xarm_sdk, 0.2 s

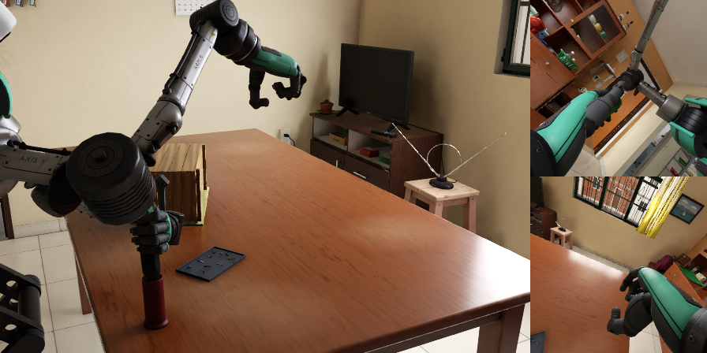R 614 -178 401, 21 26 -94, 98 -6 20, 20, tips 17 22 106, 17 71 107, 6 44 74, -10 40 66, -21 39 59. L 302 -178 204, -90 -39 20, -44 84 -32, 0, tips 64 -96 80, 23 -72 100, 4 -61 96, -13 -59 94, -30 -64 88. Base. Camera 187 -1108 582, 38 88 -30, 92 -39 0
right.set_servo_cartesian([614.0, -178.0, 401.4, 168.0, -15.5, 90.0])
right.set_gripper_position(178)
right.move_thumb(16.6, 22.3, 106.4)
right.move_index(17.1, 71.2, 107.4)
right.move_middle(6.2, 43.6, 74.2)
right.move_ring(-9.9, 39.8, 65.6)
right.move_little(-21.0, 39.0, 59.5)
left.set_servo_cartesian([301.6, -178.2, 203.6, -58.7, -67.8, 84.2])
left.set_gripper_position(0)
left.move_thumb(64.3, -95.5, 79.8)
left.move_index(22.8, -72.2, 100.1)
left.move_middle(4.5, -60.9, 96.2)
left.move_ring(-12.6, -58.9, 93.9)
left.move_little(-30.5, -64.0, 88.2)
base.move(0.0, 0.0, 0.0)

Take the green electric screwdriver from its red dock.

right.set_servo_cartesian([614.6, -177.4, 401.5, 168.0, -15.4, 90.0])
right.set_gripper_position(176)
right.move_thumb(16.6, 22.0, 106.3)
right.move_index(17.1, 71.4, 107.5)
right.move_middle(6.2, 43.7, 73.9)
right.move_ring(-10.0, 39.7, 65.7)
right.move_little(-20.9, 39.0, 59.0)
left.set_servo_cartesian([304.9, -187.4, 205.7, -51.1, -69.0, 77.6])
left.move_thumb(63.3, -96.6, 79.8)
left.move_index(22.1, -68.3, 97.8)
left.move_middle(5.5, -58.9, 93.2)
left.move_ring(-11.6, -56.9, 91.9)
left.move_little(-30.6, -61.6, 86.3)
